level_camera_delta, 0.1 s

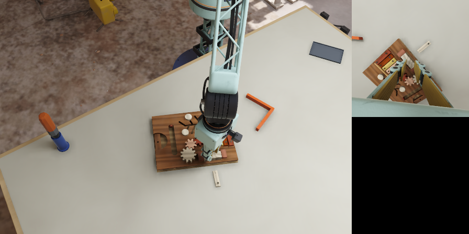R 116 1026 523, 1 100 7, -65 6 -75, 30. Base. Camera 1103, -1 83 55, 100 1 0

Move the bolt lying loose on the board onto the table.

R498500516502519502500 B500500500
